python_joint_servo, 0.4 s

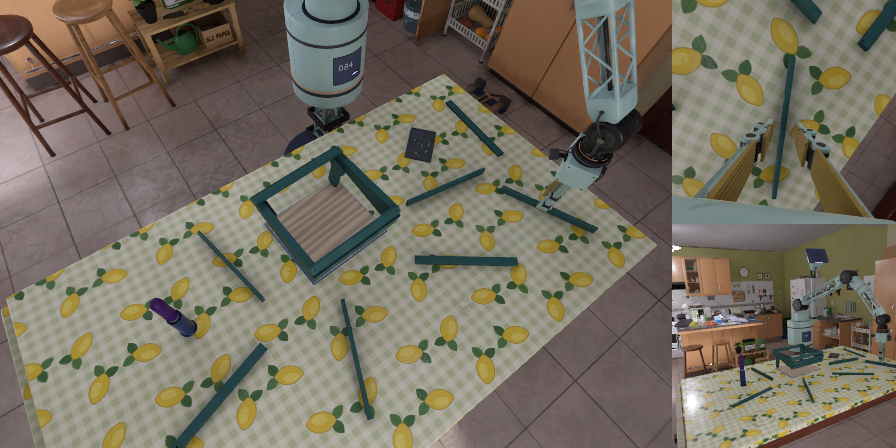R joints -12 64 80 9 38 -18, 917 227 60, -3 9 -100, -39 92 10, 40. Torso joints 232. Base. Camera 1077 -705 1050, -41 28 -87, 57 82 0
arm.servo_j([-0.215, 1.112, 1.390, 0.156, 0.658, -0.311])
arm.gripper.move(0.040)
torso.move(0.232)
base.move(0.000, 0.000, 0.000)

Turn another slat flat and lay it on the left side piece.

arm.servo_j([-0.253, 1.130, 1.399, 0.000, 0.607, -0.153])
